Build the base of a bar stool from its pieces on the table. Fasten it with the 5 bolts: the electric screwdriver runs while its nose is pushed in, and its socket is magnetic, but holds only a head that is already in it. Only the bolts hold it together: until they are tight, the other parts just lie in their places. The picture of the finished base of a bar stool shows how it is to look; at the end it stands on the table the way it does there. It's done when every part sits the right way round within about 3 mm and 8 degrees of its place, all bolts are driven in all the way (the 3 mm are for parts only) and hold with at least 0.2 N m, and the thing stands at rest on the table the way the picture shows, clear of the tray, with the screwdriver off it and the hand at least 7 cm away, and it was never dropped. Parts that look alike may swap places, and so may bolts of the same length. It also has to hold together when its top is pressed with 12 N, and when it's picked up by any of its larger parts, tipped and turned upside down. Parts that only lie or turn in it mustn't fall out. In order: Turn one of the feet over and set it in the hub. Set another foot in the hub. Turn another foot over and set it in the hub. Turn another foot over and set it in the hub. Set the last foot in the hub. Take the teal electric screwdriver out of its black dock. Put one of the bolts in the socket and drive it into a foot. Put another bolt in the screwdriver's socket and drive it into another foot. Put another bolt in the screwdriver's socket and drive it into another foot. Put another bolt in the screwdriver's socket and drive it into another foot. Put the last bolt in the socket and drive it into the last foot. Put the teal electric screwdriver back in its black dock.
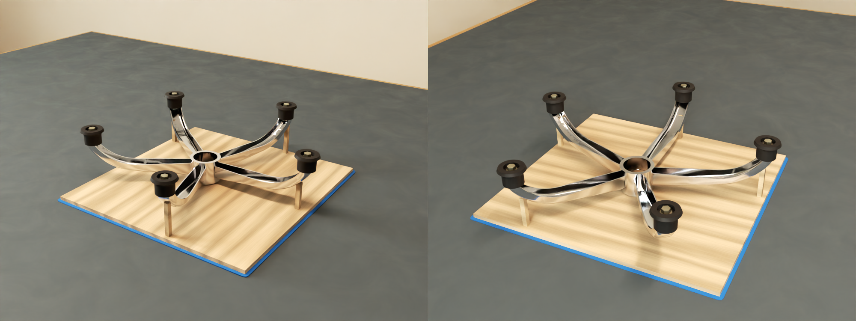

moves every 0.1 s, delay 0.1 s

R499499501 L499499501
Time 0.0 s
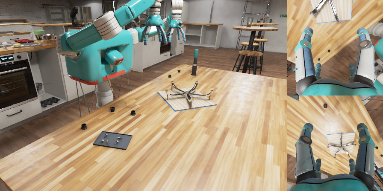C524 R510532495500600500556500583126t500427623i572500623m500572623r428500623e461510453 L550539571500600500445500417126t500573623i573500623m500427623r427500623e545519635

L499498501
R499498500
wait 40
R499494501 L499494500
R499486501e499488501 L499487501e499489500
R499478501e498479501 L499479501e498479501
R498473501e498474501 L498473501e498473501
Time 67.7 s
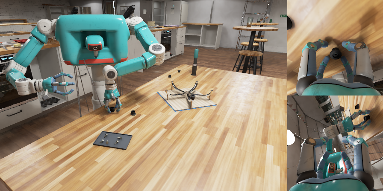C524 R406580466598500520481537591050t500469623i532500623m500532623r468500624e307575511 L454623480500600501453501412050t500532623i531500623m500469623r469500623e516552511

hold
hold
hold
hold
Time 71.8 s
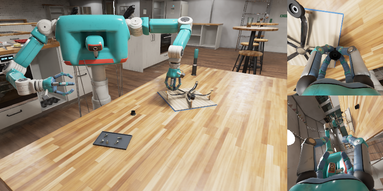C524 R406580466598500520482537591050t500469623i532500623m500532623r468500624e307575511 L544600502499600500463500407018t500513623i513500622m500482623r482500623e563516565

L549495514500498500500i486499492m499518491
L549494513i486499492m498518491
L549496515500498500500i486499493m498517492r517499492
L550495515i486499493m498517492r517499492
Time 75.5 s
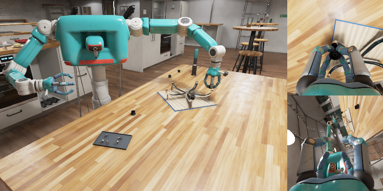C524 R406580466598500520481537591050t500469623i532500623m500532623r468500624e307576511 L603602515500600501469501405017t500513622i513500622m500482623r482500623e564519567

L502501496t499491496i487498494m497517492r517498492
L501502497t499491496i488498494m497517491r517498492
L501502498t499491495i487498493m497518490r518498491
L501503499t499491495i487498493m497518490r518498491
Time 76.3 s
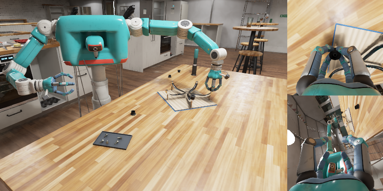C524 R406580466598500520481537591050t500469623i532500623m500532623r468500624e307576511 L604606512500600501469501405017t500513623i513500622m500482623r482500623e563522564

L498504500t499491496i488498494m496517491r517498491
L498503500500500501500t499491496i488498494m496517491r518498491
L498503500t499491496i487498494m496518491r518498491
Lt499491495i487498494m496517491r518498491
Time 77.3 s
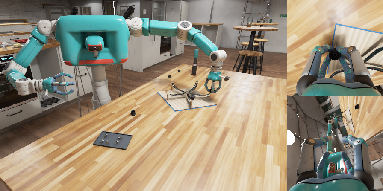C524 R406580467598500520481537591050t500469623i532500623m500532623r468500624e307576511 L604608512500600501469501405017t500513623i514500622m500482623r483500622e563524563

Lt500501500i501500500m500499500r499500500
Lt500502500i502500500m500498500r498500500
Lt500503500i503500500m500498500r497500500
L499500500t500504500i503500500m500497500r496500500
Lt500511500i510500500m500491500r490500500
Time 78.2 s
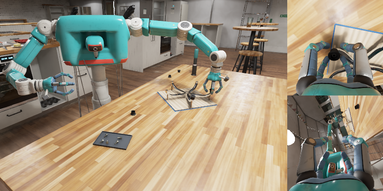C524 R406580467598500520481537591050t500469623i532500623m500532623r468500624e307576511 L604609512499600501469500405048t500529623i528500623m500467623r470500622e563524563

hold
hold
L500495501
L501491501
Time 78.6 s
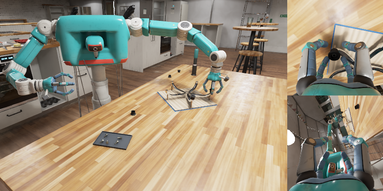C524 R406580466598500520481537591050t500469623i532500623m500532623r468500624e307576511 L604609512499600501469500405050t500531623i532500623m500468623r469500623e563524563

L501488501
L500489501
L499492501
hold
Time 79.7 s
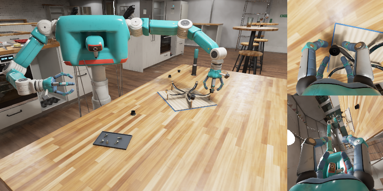C524 R406580467598500520481537591050t500469623i532500623m500532623r468500624e307576511 L604605512499600501469500405050t500531623i532500623m500468623r469500623e563522564

hold
hold
hold
hold
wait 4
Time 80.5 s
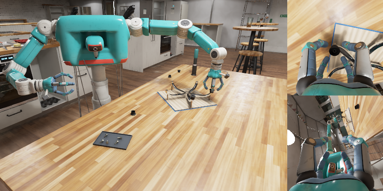C524 R406580467598500520481537591050t500469623i532500623m500532623r468500624e307576511 L604605512499600501469500405050t500531623i532500623m500468623r469500623e563522564

hold
hold
hold
hold
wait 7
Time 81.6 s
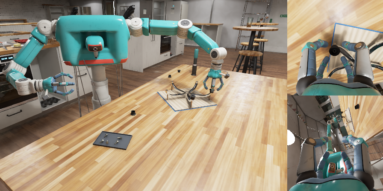C524 R406580467598500520481537591050t500469623i532500623m500532623r468500624e307576511 L604605512499600501469500405050t500531623i532500623m500468623r469500623e563522564

hold
hold
hold
hold
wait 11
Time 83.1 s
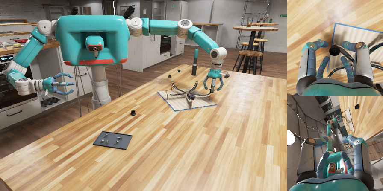C524 R406580467598500520481537591050t500469623i532500623m500532623r468500624e307576511 L604605512499600501469500405050t500531623i532500623m500468623r469500623e563522564

hold
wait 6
L499497505
L498495511
L497492521
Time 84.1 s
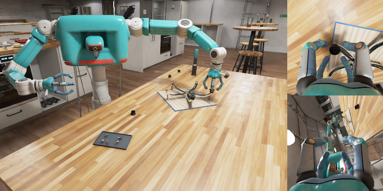C524 R406580466598500520481537591050t500469623i532500623m500532623r468500624e307576511 L603604514500600501469501405050t500531623i532500623m500468623r469500623e563521565

L494489532
L492486542
L490483547
L489483546
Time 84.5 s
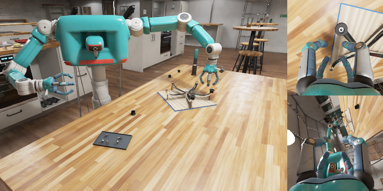C524 R406580467598500520481537591050t500469623i532500623m500532623r468500624e307576511 L601600529500600501469500405050t500531623i532500623m500468623r469500623e564512577

L489486541
L492490532
L496493521
L498496511
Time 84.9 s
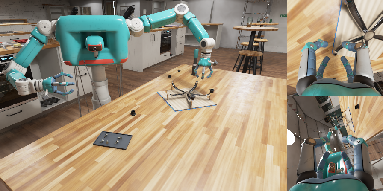C524 R406580467598500520481537591050t500469623i532500623m500532623r468500624e307576511 L597595545500600500469500405050t500531623i532500623m500468623r469500623e560499589

hold
L500498501
hold
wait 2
B496500500
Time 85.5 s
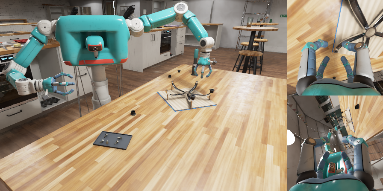C524 R406580467598500520481537591050t500469623i532500623m500532623r468500624e307576511 L596594547499600501469500405050t500531623i532500623m500468623r469500623e559497590

B487500500
B482500500
B486500500
B494500502
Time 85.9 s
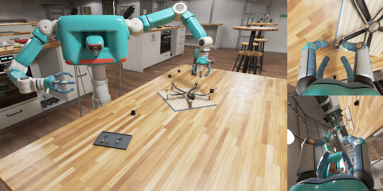C524 R405580473598500520481538591050t500469623i532500623m500532623r468500624e306576515 L595594552500600500469500405050t500531623i532500623m500468623r469500623e558497595

R503500496 L501500501500499500500 B499500507
R506499497500498500500 L501499509500498500500 B500500516
R510497502500497500500 L502498521500497500500 B500500526
R514497503500496500500 L503498527500496500500 B500501534
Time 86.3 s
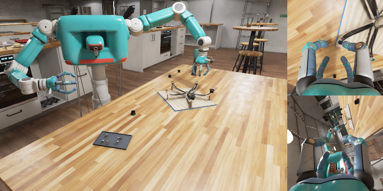C524 R409580472597500525477537590050t500469623i532500623m500532623r468500624e308576514 L596594561499600500474500403050t500531623i532500623m500468623r469500623e557496600

R516499500500496500500 L502499524500496500500 B501502542
R515500499500497500500 L502499522500497500500 B501502550
R514499502500497500500 L500499523500497500500 B501503557
R512498503500497500500 L499498523500497500500 B501505561
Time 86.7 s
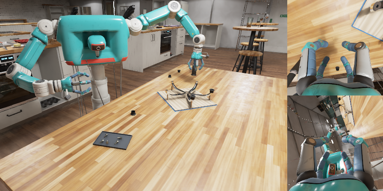C524 R428580473591500542461537584050t500469623i532500623m500532623r468500624e321576498 L595594595499600500492500400050t500531623i532500623m500468623r469500623e550492618

R512498503500497500500 L500499518500497500500 B501506565
R512499503500497500500 L501499515500497500500 B501507570
R510498504499498500500 L499498516 B501509574
R509499504499499500500 L499498513500499500500 B501511574
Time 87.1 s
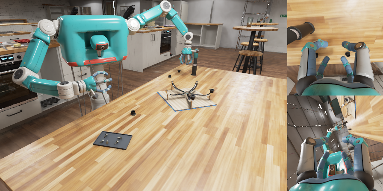C524 R453580479577499564441537572050t500469623i532500623m500532623r468500624e343576478 L584594639499600500517500402050t500531623i532500623m500468623r469500623e536490645

R506499504500499500500 L501499508500499500500 B500513574
R505498504 L502499506 B499515574
R503499503 L502499504 B499517575
R503498504 L501498505 B499520576
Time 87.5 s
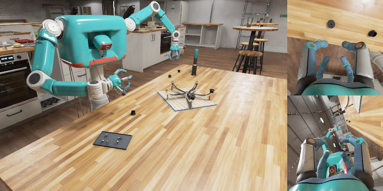C524 R477580491559500581425538555050t500469623i532500623m500532623r468500624e371577462 L564594678499600500541500409050t500531623i532500623m500468623r469500623e516490669

R504498505 L502499505500499500500 B498522573
R501499503 L506499501500500500500 B498524568
R499499501500501500500 L507498500500501500500 B498526569
R500498502 L507498501 B498528565
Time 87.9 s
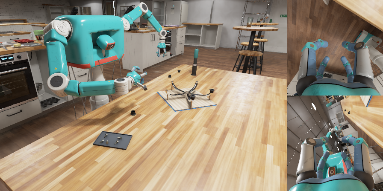C524 R495580507539500592415538536050t500469623i532500623m500532623r468500624e399577454 L537594710499600500561500421050t500531623i532500623m500468623r469500623e491491689

R499499501500501500500 L507499499500501500500 B498530562
R498499501500501500500 L507498499 B499532560
R498499499500502500500 L509498498500502500500 B501534555
R498498498500502500500 L511499498500502500500 B502535548
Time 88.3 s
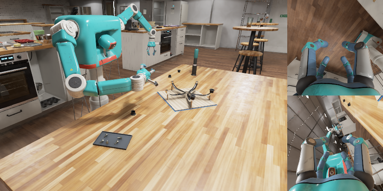C524 R504580522524500597410537522050t500469623i532500623m500532623r468500624e419577451 L513594728499600500573500432050t500531623i532500623m500468623r469500623e469493700

R496498495500503500500 L515499494500503500500 B503537536
R495499491500504500500 L520499490500504500500 B504538532
R495498493500503500500 L516498493500503500500 B505538525
R495499491500503500500 L523499490500503500500 B505539508
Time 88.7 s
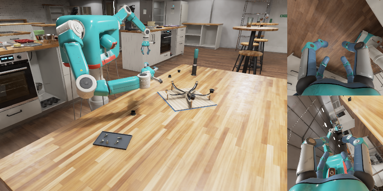C524 R507580529517500599409538516050t500469623i532500623m500532623r468500624e431578450 L501594736499600500578500437050t500531623i532500623m500468623r469500623e454496705

R493499486500505500500 L529498486500505500500
R492498487500504500500 L523498488500505500500
R495498493500502500500 L513498493
R498498498500501500500 L506499497
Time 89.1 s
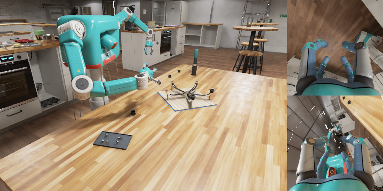C524 R506580525522500598409537520050t500469623i532500623m500532623r468500624e427577447 L510594731499600499574500433050t500531623i532500623m500468623r469500623e456500706

R499498499 L502499498
hold
hold
L498498501
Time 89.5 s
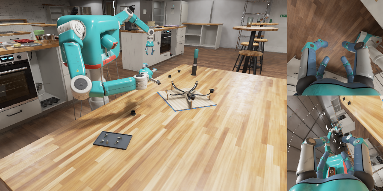C524 R505580524523500597410537521050t500469623i532500623m500532623r468500624e426577446 L512594731499600499574500433050t500531623i532500623m500468623r469500623e457501706

hold
hold
B500500500
hold
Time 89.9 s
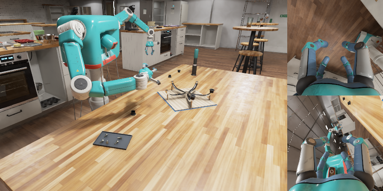C524 R505580524523500597410537521050t500469623i532500623m500532623r468500624e426577446 L512594731499600499574500433050t500531623i532500623m500468623r469500623e457501706

hold
R499500497500501500500 L504499498500501500500
L505499497
R499498500 L499498500
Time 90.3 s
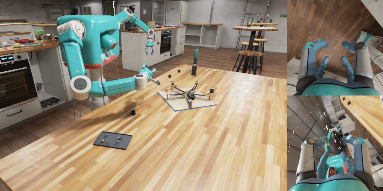C524 R505581524523500597410537521050t500469623i532500623m500532623r468500624e425578446 L512595730499600499574500432050t500531623i532500623m500468623r469500623e457501706

R498497502 L496498502
L497499501500499500500
R501499501500499500500 L498499501
hold
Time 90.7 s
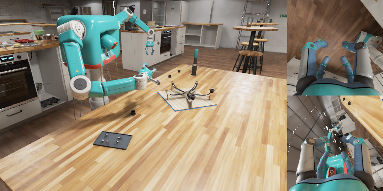C524 R505580524523500597410537521050t500469623i532500623m500532623r468500624e425578446 L512594731499600500574500433050t500531623i532500623m500468623r469500623e457501706

hold
L500495499
L502492496
L506487487
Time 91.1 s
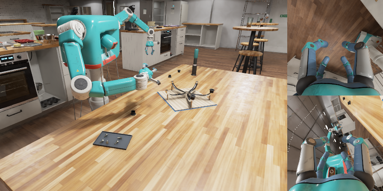C524 R505580524522500597410537521050t500469623i532500623m500532623r468500624e426578447 L512594730499600500574500433050t500531623i532500623m500468623r469500623e457501706

L510484477
L515486464
L519491455500501500500
L520497452
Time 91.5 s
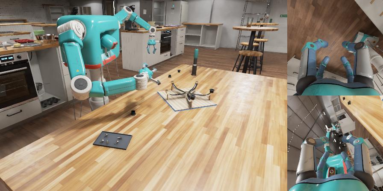C524 R505580524522500597410538521050t500469623i532500623m500532623r468500624e426578447 L518588718499600500574500433050t500531623i532500623m500468623r469500623e456498705

L519503452
L519505451
L521505450
L521506450
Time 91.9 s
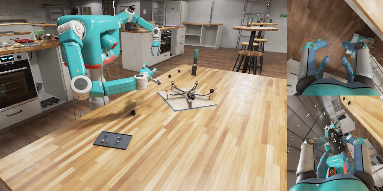C524 R505580524522500597410537521050t500469623i532500623m500532623r468500624e426578447 L526590696499600500573501432050t500531623i532500623m500468623r469500623e462503705

L521507451
L521508453
L521508454500501499500
L522508453e531520483
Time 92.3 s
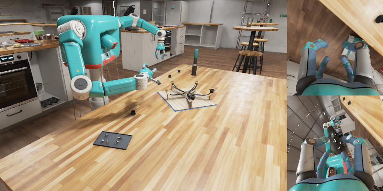C524 R505580524522500597410537521050t500469623i532500623m500532623r468500624e426578447 L536594675499600500573501432050t500531623i532500623m500468623r469500623e473512702

L523508452
L522509452
L520510452
L519511455
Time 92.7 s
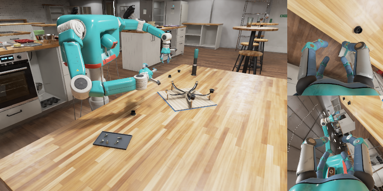C524 R505580524522500597410537521050t500469623i532500623m500532623r468500624e426577447 L546599654500600500573500431050t500531623i532500623m500468623r469500623e487522693

L519514458500501500500
L516516465
L512516473
L507513483
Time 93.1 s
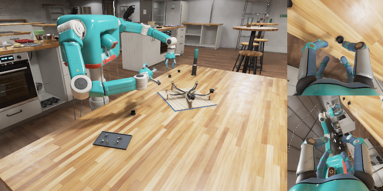C524 R505580524522500597410537521050t500469623i532500623m500532623r468500624e426577447 L554606637499600500572501431050t500531623i532500623m500468623r469500623e498531680

L503509492
L500505498
L499501500
hold
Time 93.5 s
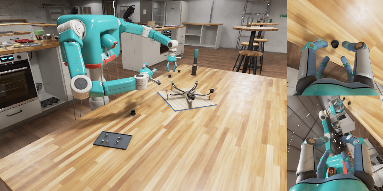C524 R505580524522500597410537521050t500469623i532500623m500532623r468500624e426577447 L556610634499600500572501431050t500531623i532500623m500468623r469500623e501534675

hold
hold
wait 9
L499499500
L498502500
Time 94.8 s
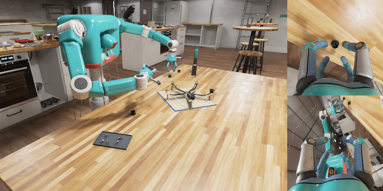C524 R505580524522500597410537521050t500469623i532500623m500532623r468500624e426577447 L556610634499600500572500431050t500531623i532500623m500468623r469500623e501534675

L497506500
L497511500
L497515500
L498517501
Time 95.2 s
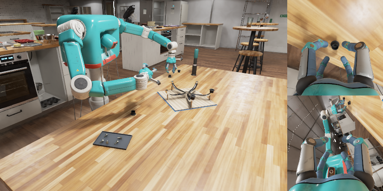C524 R505580524522500597410537521050t500469623i532500623m500532623r468500624e426577447 L555614633500600500572500431050t500531623i532500623m500468623r469500623e501536675

L499515501
L499511500
L500506501
L500502500
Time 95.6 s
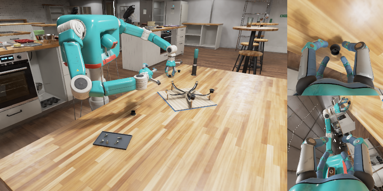C524 R505580524522500597410537521050t500469623i532500623m500532623r468500624e426577447 L555621634499600500572501431050t500531623i532500623m500468623r469500623e501540673

hold
hold
hold
hold
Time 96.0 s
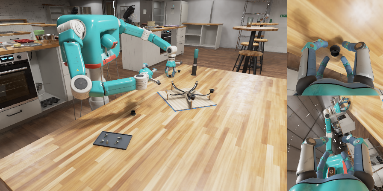C524 R505580524522500597410537521050t500469623i532500623m500532623r468500624e426577447 L555621634499600500572500431050t500531623i532500623m500468623r469500623e501540673

hold
hold
hold
hold
